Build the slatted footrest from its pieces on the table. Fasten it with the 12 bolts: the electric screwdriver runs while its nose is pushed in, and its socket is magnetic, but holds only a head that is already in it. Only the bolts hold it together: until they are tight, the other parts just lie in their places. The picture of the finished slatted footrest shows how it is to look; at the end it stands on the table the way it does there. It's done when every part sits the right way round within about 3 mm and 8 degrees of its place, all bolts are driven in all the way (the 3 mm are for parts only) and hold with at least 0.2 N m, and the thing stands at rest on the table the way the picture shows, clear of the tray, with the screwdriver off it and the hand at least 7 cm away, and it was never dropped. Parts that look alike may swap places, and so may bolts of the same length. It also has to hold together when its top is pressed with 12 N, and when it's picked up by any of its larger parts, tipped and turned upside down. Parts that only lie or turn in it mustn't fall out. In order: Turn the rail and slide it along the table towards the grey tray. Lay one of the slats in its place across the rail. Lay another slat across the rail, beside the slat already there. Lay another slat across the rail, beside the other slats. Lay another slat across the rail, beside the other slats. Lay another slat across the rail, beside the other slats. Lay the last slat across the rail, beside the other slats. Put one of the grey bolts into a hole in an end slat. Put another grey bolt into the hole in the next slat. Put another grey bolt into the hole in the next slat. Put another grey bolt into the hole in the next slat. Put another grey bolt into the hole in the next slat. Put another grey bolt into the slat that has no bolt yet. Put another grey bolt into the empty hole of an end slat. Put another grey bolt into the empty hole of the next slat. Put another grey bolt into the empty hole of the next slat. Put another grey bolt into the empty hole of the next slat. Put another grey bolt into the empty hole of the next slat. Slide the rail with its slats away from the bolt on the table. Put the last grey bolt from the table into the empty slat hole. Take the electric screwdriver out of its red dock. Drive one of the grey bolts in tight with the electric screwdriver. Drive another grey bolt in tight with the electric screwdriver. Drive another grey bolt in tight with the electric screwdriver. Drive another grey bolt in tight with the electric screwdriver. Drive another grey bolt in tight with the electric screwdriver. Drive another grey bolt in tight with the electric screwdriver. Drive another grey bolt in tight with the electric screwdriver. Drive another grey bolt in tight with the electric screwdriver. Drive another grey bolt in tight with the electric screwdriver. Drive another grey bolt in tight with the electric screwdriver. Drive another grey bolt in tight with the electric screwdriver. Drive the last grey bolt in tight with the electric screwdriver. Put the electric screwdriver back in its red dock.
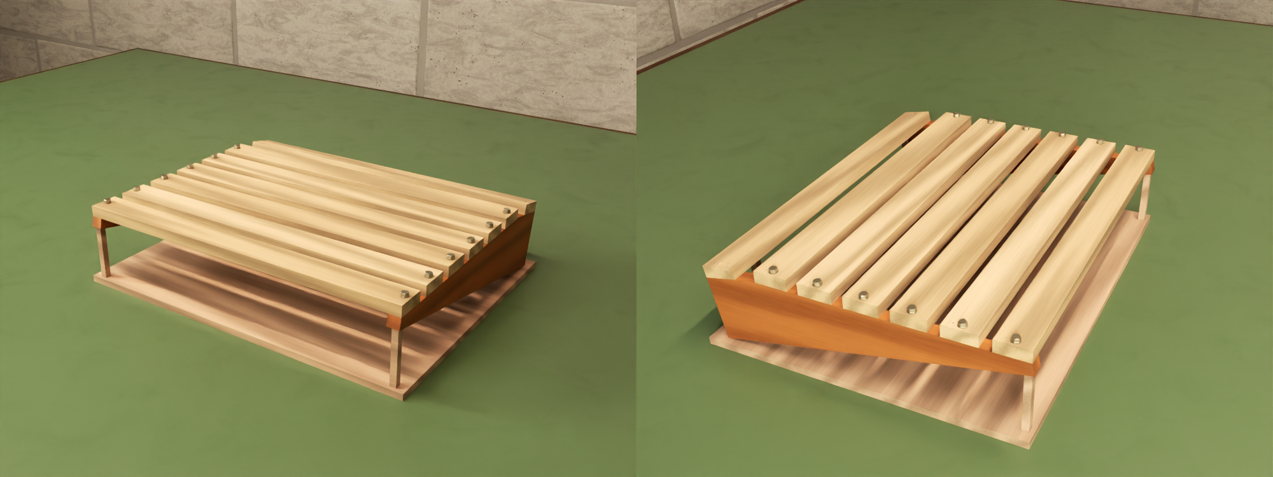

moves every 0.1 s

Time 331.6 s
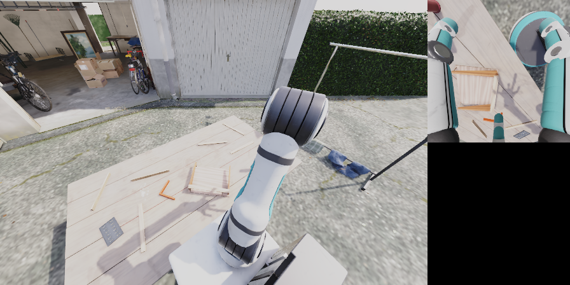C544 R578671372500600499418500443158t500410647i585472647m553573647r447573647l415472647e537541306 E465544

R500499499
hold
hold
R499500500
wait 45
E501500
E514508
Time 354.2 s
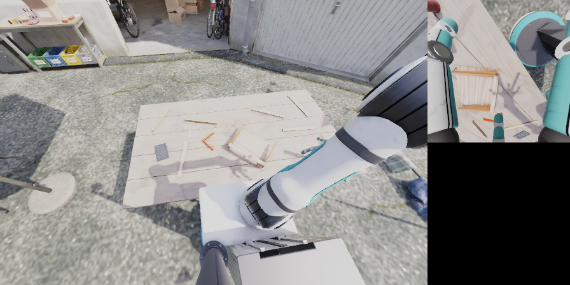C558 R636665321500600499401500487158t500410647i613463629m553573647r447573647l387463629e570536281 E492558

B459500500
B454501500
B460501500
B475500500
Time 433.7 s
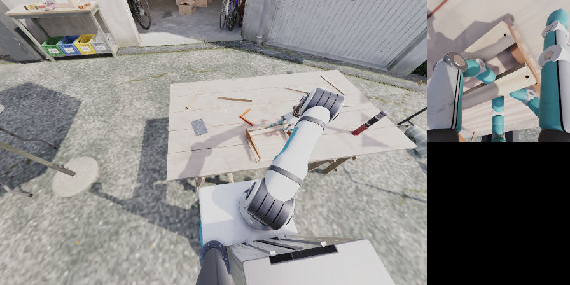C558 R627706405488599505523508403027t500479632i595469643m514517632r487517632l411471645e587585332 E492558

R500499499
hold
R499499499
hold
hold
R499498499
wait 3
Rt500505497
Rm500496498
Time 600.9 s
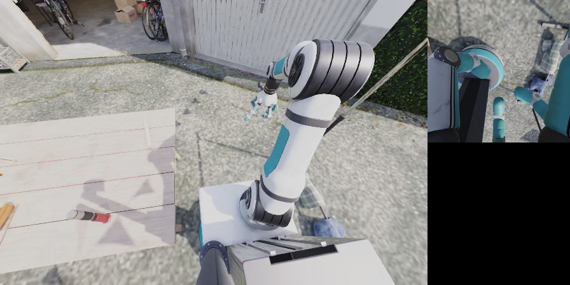C558 R569654392501600500576499435046t500469633i612464629m518525633r482525633l389464631e549540303 E492558

B555491501
B553491501
B551491500
B549492500
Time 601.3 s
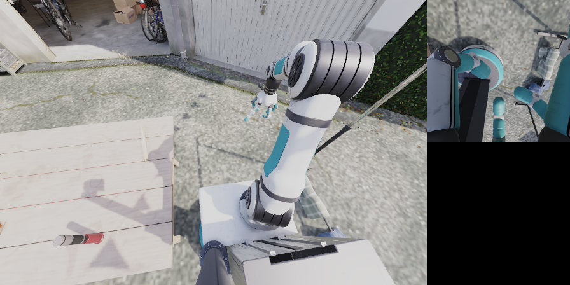C558 R569654392501600499576499435046t500469633i612464629m518525633r482525633l389464631e549540303 E492558

B546492500
B543493500
B539493500
B536494500
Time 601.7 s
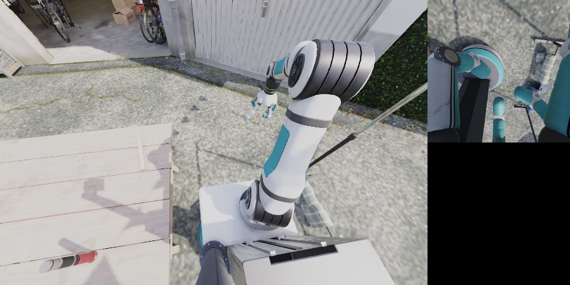C558 R569654392501600499576499435046t500469633i612464629m518525633r482525633l389464631e549539304 E492558

B532495500
B528496500
B524496501
B520496501
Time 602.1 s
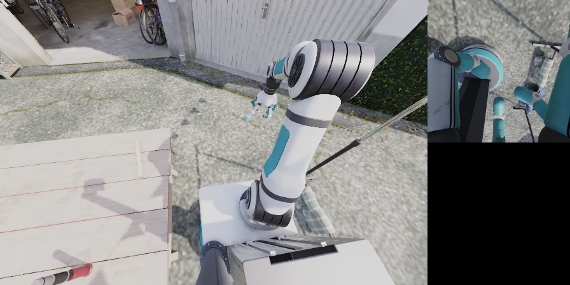C558 R569654392501600499576499435046t500469633i612464629m518525633r482525633l389464631e550539305 E492558

B515497500
B510498500
B505499500
hold
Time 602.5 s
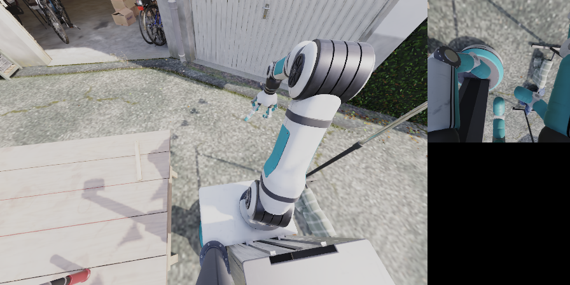C558 R569654392501600499576499435046t500469633i612464629m518525633r482525633l389464631e549539306 E492558

hold
hold
hold
hold
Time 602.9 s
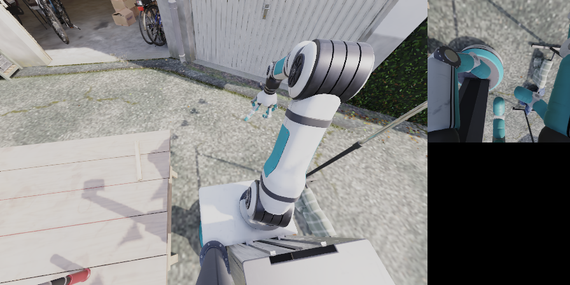C558 R569654392501600499576499435046t500469633i612464629m518525633r482525633l389464631e550540306 E492558

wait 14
R499500499
R493501498501499500500
R485504496501497500500
R475506495501496500500
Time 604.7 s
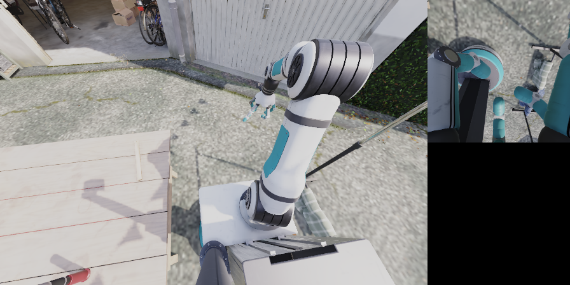C558 R566655392501600500577500437046t500469633i612464629m518525633r482525633l389464631e548539306 E492558

R465509494502494501500
R455511491503493501500
R450512490503492501500
R448513490503491501500
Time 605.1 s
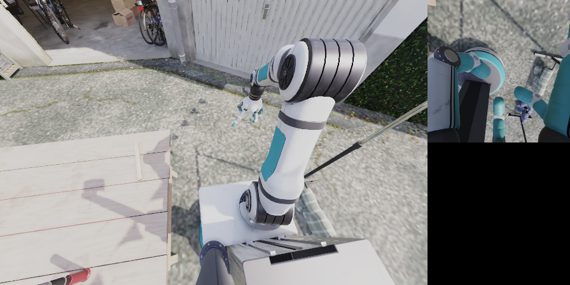C558 R551659389500600503582502443046t500469633i612464629m518525633r482525633l389464631e543538304 E492558

R449513491503491501500
R449513490503492501500
R449512490503492501500
R449512490503492501500
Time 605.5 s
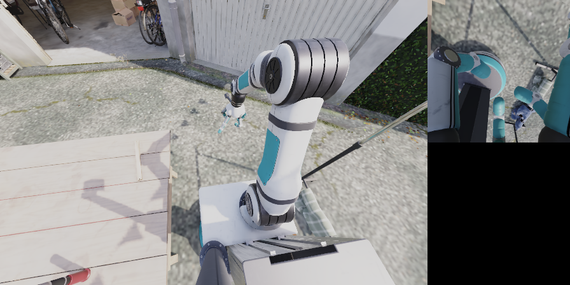C558 R528665386499600507589504454046t500469633i612464629m518525633r482525633l389464631e536537303 E492558

R448512490503491501500
R448513490503491501500
R448512490503492501500
R449512490503492501500
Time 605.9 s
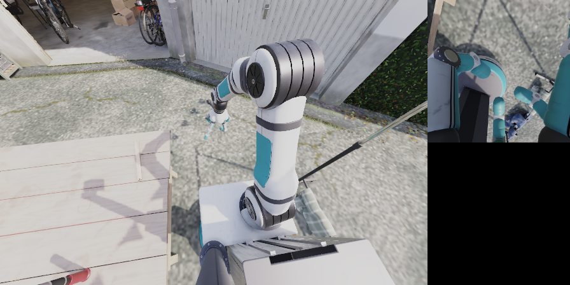C558 R503671382498599512594506467046t500469633i612464629m518525633r482525633l389464631e528539304 E492558

R449512490504491501500
R450512491504491501500
R450510492503492500500
R450511491503492500500
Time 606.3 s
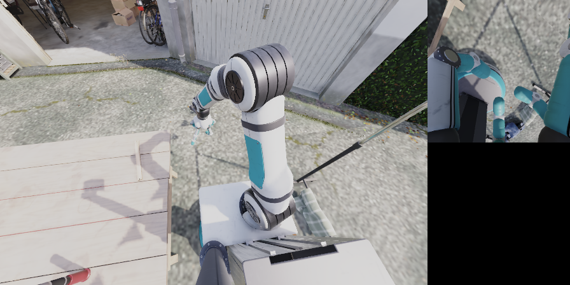C558 R484676380496599516597507479046t500469633i612464629m518525633r482525633l389464631e518542306 E492558

R450512490503492500500
R449514489503492500500
R449515490503492500500
R450514490504491500500
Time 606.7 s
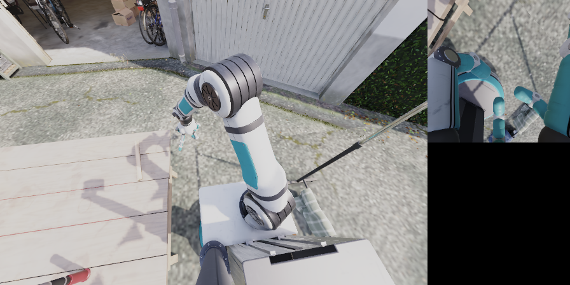C558 R459683376496598520599506492046t500469633i612464629m518525633r482525633l389464631e506548308 E492558

R450512490504491500500
R450511490504492500500
R450512490503492500500
R449512490503491500500
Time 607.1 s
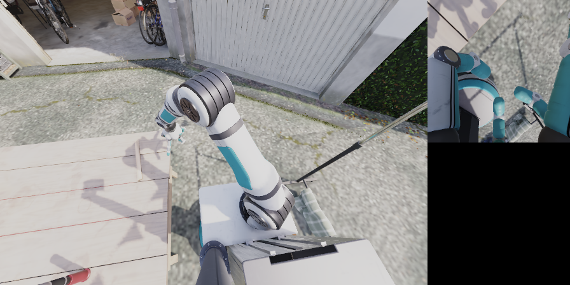C558 R437688372494597525600505505046t500469633i612464629m518525633r482525633l389464631e494555308 E492558

R449512490504492500500
R450512491504492500500
R451513491504492499500
R450513491504491499500
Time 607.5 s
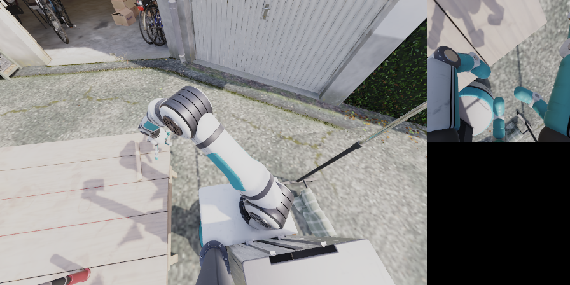C558 R418693370493596528599503515046t500469633i612464629m518525633r482525633l389464631e482566307 E492558

R452512491504492499500
R457509492503493500500
R464507494503494500500
R475505495502496500500
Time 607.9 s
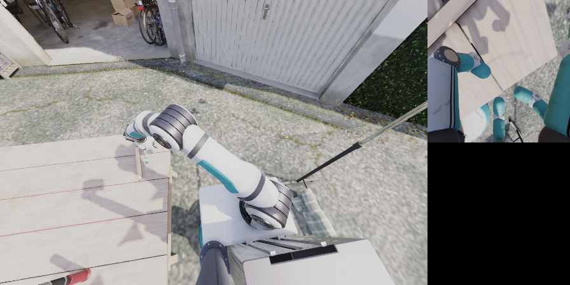C558 R396699367491594532596500527046t500469633i612464629m518525633r482525633l389464631e473578305 E492558

R485503496501497500500
R494500498
hold
hold
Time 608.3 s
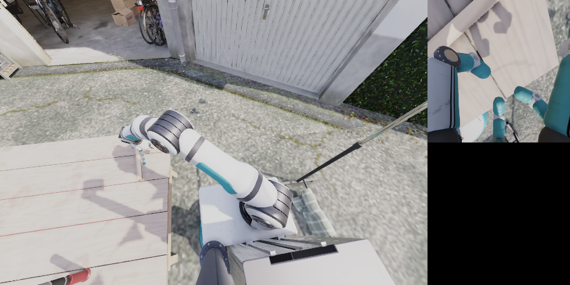C558 R392700366491594533596499530046t500469633i612464629m518525633r482525633l389464631e471581304 E492558

hold
hold
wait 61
B498505500
B495514500
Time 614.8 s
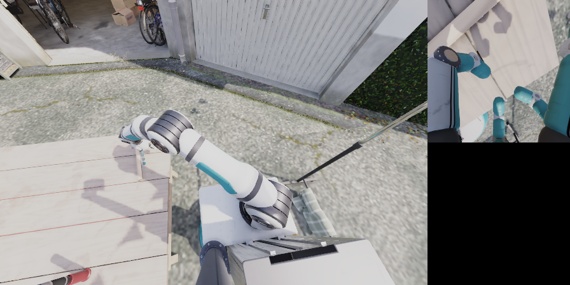C558 R392700366490594533596499530046t500469633i612464629m518525633r482525633l389464631e470581304 E492558

B491524500
B488533500
B486539500
B486541500
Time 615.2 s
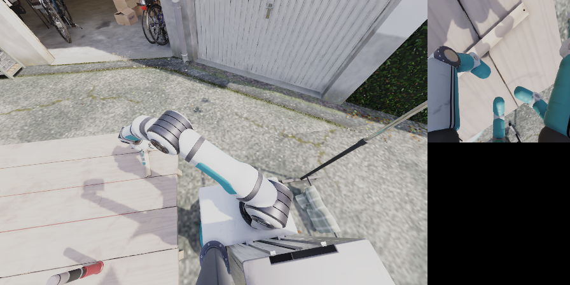C558 R392700366491594533596499530046t500469633i612464629m518525633r482525633l389464631e472581305 E492558

B486540500
B487535500
B489528499
B493519500
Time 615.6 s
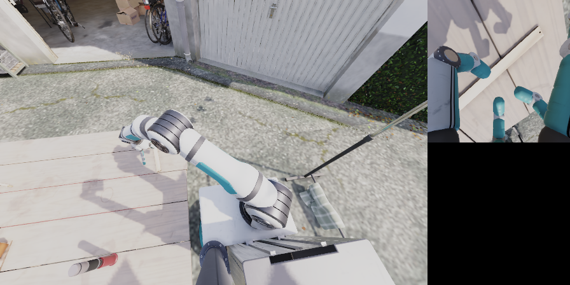C558 R393700366491594533596499529046t500469633i612464629m518525633r482525633l389464631e473581305 E492558

B497509500
hold
hold
hold
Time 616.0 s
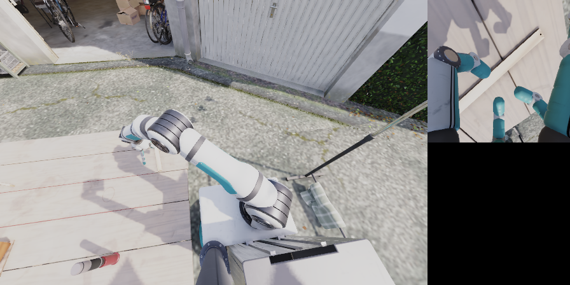C558 R392700366490594533596499529046t500469633i612464629m518525633r482525633l389464631e471581304 E492558

hold
hold
R501499499
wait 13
R501499500
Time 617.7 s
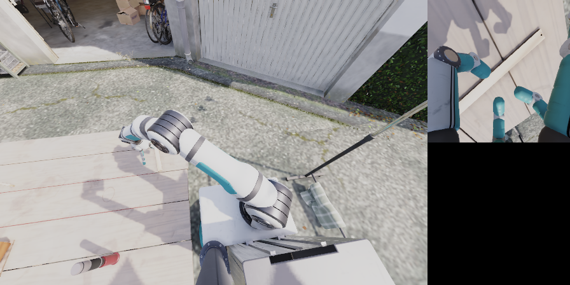C558 R392700366491594533596499530046t500469633i612464629m518525633r482525633l389464631e471581304 E492558

R500499504
R500499509
R499499515
R498498520500499500500
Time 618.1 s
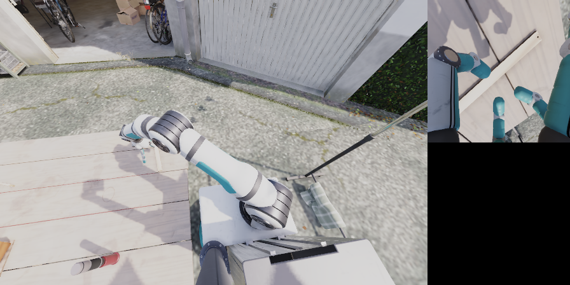C558 R392700370491594533596499529046t500469633i612464629m518525633r482525633l389464631e471583306 E492558

R496498523
R496499523
R497499519501499500500
R499498512
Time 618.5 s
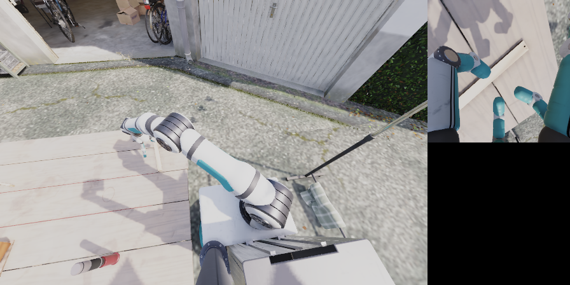C558 R390700378491594532595499530046t500469633i612464629m518525633r482525633l389464631e470590310 E492558

R500498506
R501498502
hold
hold
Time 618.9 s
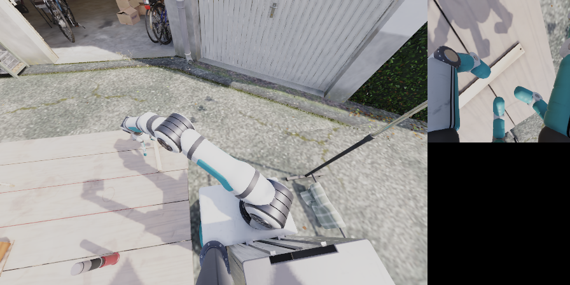C558 R389700381490594533595499531046t500469633i612464629m518525633r482525633l389464631e470591311 E492558

hold
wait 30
R501499498499500500500
R503502496497500500500
R506507493495500499500
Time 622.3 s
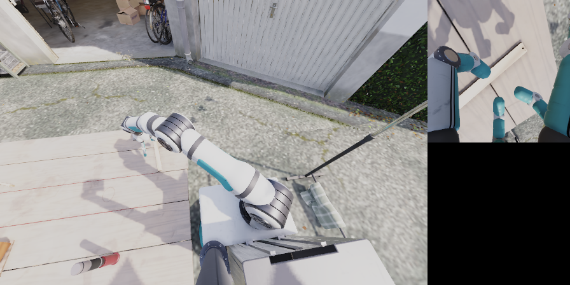C558 R390701380491595530595499531046t500469633i612464629m518525633r482525633l389464631e471591311 E492558

R512513488491500497500
R516518483488499496500
R518524480485499495500
R518527480485499495500
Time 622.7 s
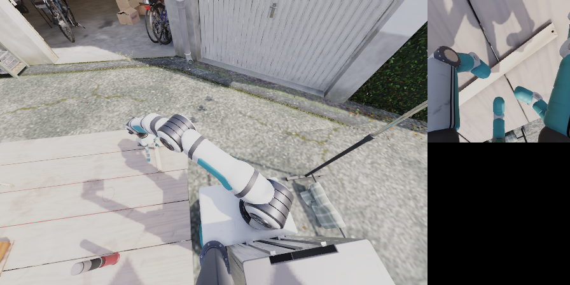C558 R396710372497599512595499532046t500469633i612464629m518525633r482525633l389464631e471595313 E492558

R515526483487500496500
R512522487490500497500
R507515492494500498500
R504509496
